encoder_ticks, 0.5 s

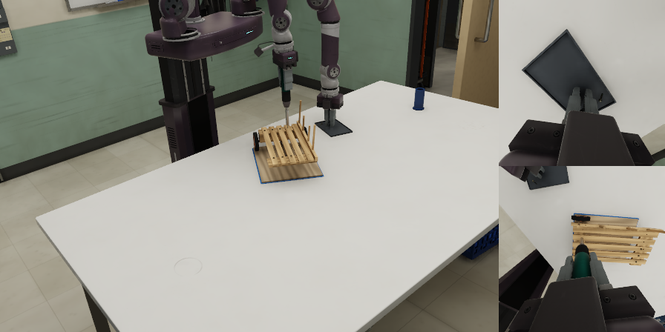R joints -33 53 -10 127 3 8 -28, 351 1 251, 2 2 -100, 84 -54 0, 31. L joints 11 77 28 75 46 0 -138, 389 253 15, 0 0 -100, -99 -15 0, 10. Torso joints 888. Base. Camera 1249 -1344 794, -56 68 -47, 80 60 -8
1675,2656,1935,3496,2088,2137,1734,31,2169,2929,2362,2902,2569,2047,480,10,888,0,0,2048

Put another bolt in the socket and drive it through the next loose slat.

1681,2655,1935,3495,2100,2140,1717,21,2169,2931,2362,2900,2569,2047,480,10,888,0,0,2048
